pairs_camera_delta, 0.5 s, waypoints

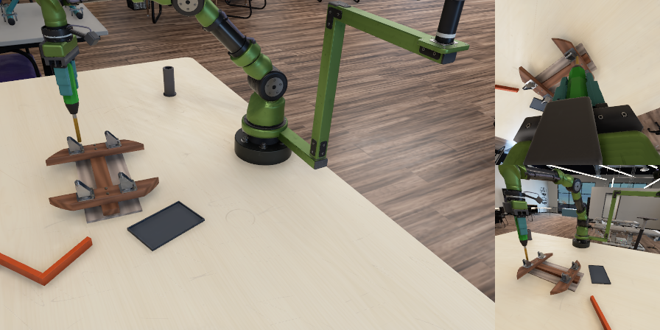R -452 -197 1133, -2 85 53, 2 -53 85, 34. Camera 674, 3 -84 -54

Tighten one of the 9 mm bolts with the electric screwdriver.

position x=+3 y=+5 z=+4 rotation rx=+0.4 ry=-0.2 rz=+0.3 grip=-34
